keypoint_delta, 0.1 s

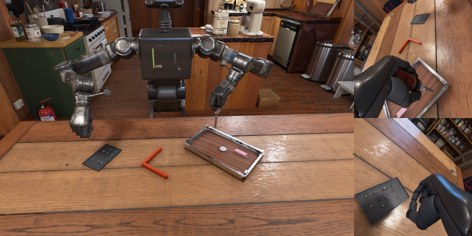R -379 555 708, 0 100 -1, 4 -1 -100, 0, tips 18 38 102, 20 51 102, 6 43 71, -10 40 63, -21 39 57. L 192 481 844, 1 100 2, 85 -1 53, 26, tips 14 -25 124, 23 -66 125, 5 -67 125, -10 -43 56, -22 -42 51. Base. Camera 658, 0 54 84, 100 0 0

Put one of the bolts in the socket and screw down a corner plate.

R483499492500500503500499494t500494503i499510505m500500503r500500503l499500503 L500499500487500492513500508t502471489i498515495m500515493r500500500l500500500 B500500500
